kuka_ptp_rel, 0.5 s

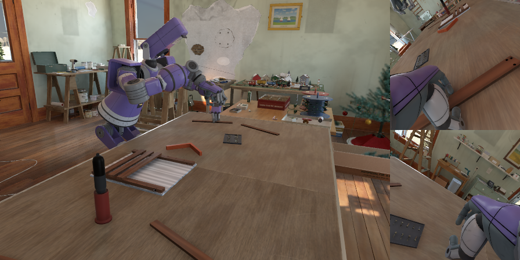R joints 114 50 -67 116 -129 83 -117, 585 -150 959, 16 7 -98, 99 -2 16, 14, tips 17 26 107, 17 67 108, 6 43 74, -10 40 66. L joints 49 71 -26 111 97 -62 -51, 427 267 756, 0 0 -100, -32 95 0, 18, tips 17 -24 106, 17 -70 108, 6 -44 74, -10 -40 66. Torso joints 310. Base. Camera 1010 -1386 1237, -38 88 -29, 91 40 2

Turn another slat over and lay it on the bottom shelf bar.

R: GRIP(13.9)
L: PTP_REL {A1 0.04, A2 -0.06, A3 -0.03, A4 -0.01, A5 -0.06, A6 -0.02, A7 0.04}
L: GRIP(11.4)
L: SET_thumb({thumb_x 0.4, thumb_y -2.2, thumb_z 0.0})
L: SET_index({index_x 1.0, index_y 3.6, index_z -0.7})
